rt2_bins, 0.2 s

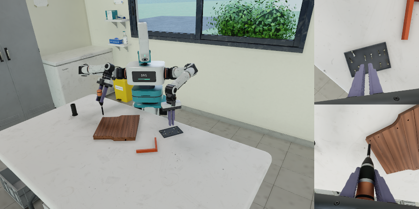R 462 -285 188, 46 -27 -85, 50 86 0, 36. L 568 262 68, -1 -1 -100, 40 -92 0, 10. Base. Camera 1914 384 875, -89 -14 -44, -14 99 -4

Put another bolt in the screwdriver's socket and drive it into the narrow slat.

0 128 128 128 128 128 128 255 128 128 128 128 128 128 235 128 128 128
